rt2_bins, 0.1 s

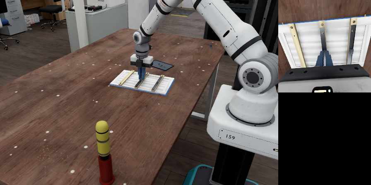R -162 -545 33, 1 0 -100, -11 99 0, 7. Base. Camera 856 -45 603, -77 -39 -51, -45 89 0

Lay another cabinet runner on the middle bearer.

0 128 128 128 128 128 128 196 128 128 128
